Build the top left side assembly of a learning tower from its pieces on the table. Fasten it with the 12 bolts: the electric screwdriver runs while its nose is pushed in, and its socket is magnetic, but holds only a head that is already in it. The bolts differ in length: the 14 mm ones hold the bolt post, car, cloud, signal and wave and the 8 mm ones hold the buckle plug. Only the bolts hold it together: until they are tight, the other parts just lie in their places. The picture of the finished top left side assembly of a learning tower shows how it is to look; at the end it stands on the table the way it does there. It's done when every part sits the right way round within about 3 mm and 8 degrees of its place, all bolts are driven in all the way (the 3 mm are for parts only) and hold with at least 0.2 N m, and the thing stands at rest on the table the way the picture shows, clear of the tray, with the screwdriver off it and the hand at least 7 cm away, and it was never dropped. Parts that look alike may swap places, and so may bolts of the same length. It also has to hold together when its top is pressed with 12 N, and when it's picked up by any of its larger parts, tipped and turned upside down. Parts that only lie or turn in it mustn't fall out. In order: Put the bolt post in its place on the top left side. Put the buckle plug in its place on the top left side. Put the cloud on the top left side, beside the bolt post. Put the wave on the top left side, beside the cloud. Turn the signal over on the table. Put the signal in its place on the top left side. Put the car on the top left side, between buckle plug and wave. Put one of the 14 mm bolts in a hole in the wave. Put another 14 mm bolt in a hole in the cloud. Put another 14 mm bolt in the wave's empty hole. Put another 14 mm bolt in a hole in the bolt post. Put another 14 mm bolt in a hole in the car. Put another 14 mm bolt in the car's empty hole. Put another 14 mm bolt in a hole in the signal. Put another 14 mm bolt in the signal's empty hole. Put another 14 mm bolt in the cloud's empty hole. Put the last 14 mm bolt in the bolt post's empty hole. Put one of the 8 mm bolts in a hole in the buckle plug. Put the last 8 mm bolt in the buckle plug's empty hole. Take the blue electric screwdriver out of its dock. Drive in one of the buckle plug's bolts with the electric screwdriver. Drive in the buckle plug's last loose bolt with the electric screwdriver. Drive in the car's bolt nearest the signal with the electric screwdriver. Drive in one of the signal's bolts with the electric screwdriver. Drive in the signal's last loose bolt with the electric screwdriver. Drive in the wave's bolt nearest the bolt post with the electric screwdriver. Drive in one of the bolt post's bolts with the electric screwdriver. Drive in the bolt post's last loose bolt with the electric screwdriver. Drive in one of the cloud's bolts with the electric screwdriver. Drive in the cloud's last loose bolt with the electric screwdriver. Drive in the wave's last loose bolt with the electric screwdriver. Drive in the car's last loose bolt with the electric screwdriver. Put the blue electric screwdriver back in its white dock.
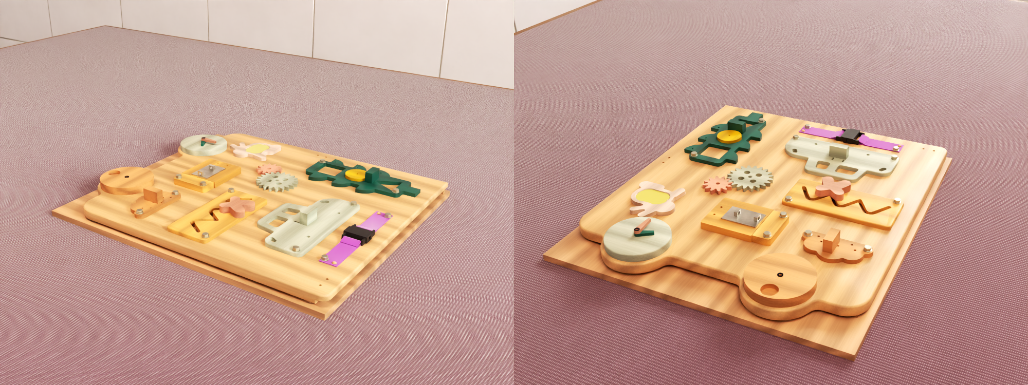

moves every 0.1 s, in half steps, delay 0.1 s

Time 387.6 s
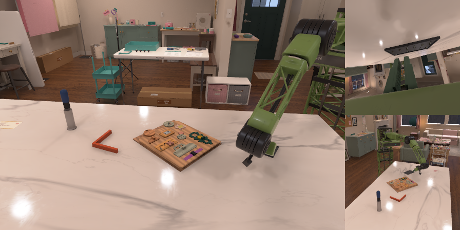C527 R600641446548556568418501558010e633532467

R506504498504498499500
hold
hold
hold
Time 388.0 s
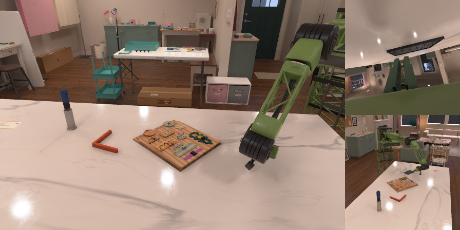C527 R600641446548554569418500557010e633534466

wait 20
R503502505
R508506512
R513510520
R518514527
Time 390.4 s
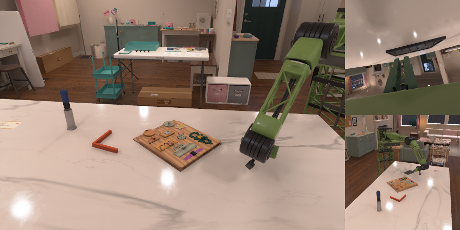C527 R602642448548554569418500557010e633532466

R520516530500498500500
R518516527
R513514520
R508514512498500501500
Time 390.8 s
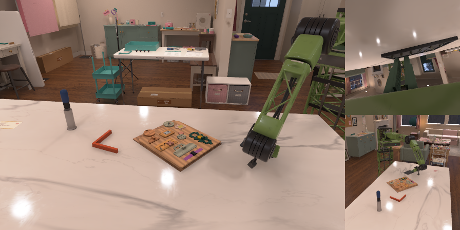C527 R606646454547554570417500556010e633528467

R503510505
R502508503
hold
R500502500
